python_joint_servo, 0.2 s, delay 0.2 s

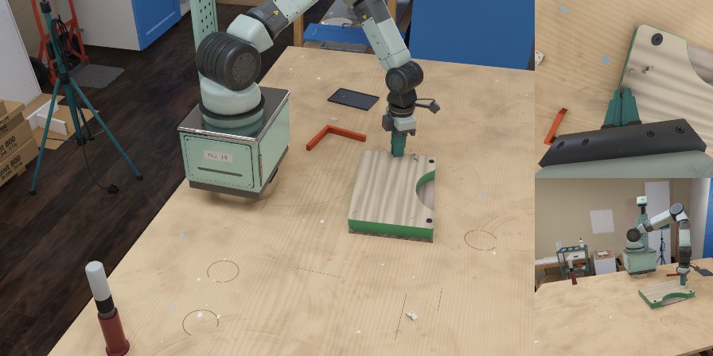R joints -62 63 -42 111 71 39 120, 385 190 816, 0 0 -100, 54 -84 0, 5. Camera 557 -1236 1749, -30 76 -58, 94 34 -5
arm.servo_j([-1.080, 1.091, -0.731, 1.932, 1.245, 0.679, 2.094])
arm.gripper.move(0.005)

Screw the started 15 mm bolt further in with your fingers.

arm.servo_j([-1.082, 1.090, -0.734, 1.932, 1.244, 0.681, 2.104])
arm.gripper.move(0.020)
